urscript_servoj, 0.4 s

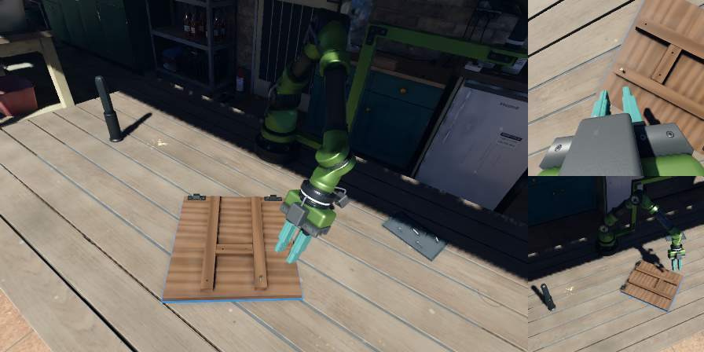R joints -55 35 -17 93 -30 45 57, 433 290 99, 43 -9 -90, -24 -97 -2, 25. Camera 793 431 593, -67 -40 -62, -57 82 8
servoj([-0.9530, 0.6063, -0.2947, 1.6251, -0.5168, 0.7896, 0.9886])
rq_move(187)

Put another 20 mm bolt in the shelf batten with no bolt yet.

servoj([-0.9384, 0.5109, -0.0920, 1.6894, -0.5505, 0.8524, 0.8805])
rq_move(201)
